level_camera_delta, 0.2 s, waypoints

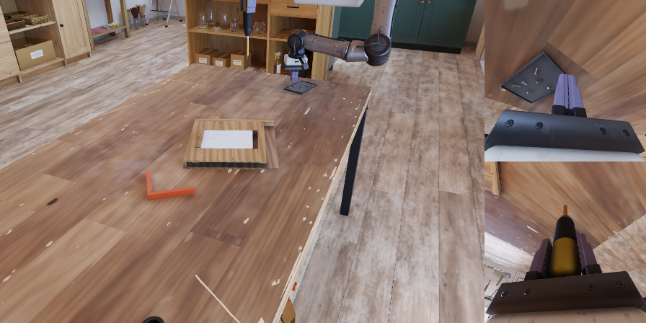R 22 269 1631, 0 100 -1, -47 1 88, 36. L 231 578 1704, -3 100 8, -99 -2 -10, 0. Base. Camera 650, 0 51 86, 100 0 0

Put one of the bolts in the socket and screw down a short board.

R500499499500500500465 L545515520459525499508 B500500500
